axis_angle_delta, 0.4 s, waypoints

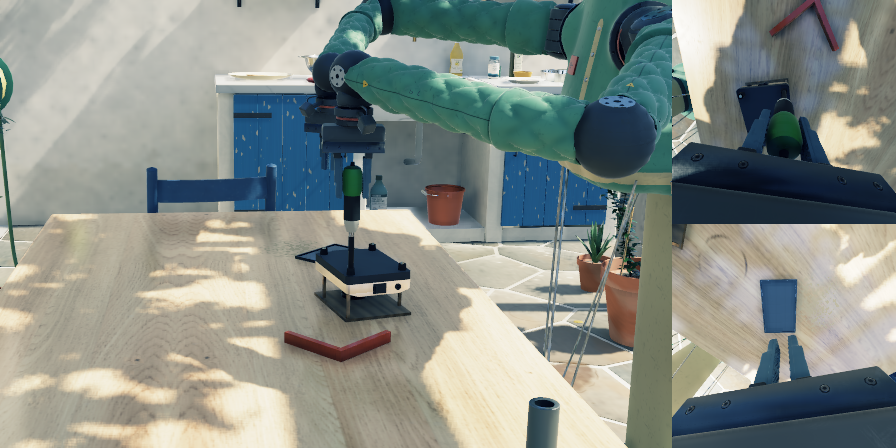R 677 -148 212, 1 0 -100, 84 -54 0, 13. L 694 304 244, 0 1 -100, 99 -10 0, 37. Camera 951 1983 593, -13 -96 -24, -99 13 2

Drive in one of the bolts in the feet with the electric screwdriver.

right position: 0.0 0.0 0.0
left position: 0.0 0.0 -0.5; rotation: -0.76 -0.64 -0.13 0.1; gripper: 0.1
